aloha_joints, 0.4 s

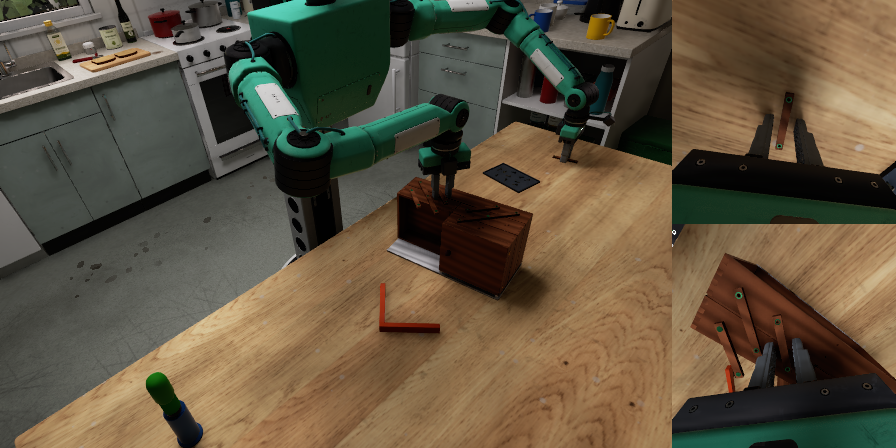R joints 83 22 -94 110 -99 86 -58, 479 -15 935, 0 0 -100, 56 83 0, 21. L joints 73 73 -106 80 91 -58 17, 513 611 773, 0 0 -100, 17 -99 0, 26. Torso joints 666. Base. Camera 1002 -740 1544, -63 47 -61, 65 75 -10
[1.281, 1.278, -1.852, 1.392, 1.583, -1.007, 0.298, 0.24, 1.440, 0.392, -1.644, 1.924, -1.733, 1.499, -1.004, 0.19, 0.666, 0.000, 0.000, 0.000]

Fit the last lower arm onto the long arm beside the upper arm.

[1.281, 1.277, -1.851, 1.390, 1.585, -1.009, 0.295, 0.00, 1.440, 0.392, -1.646, 1.923, -1.733, 1.501, -1.004, 0.19, 0.666, 0.000, 0.000, 0.000]
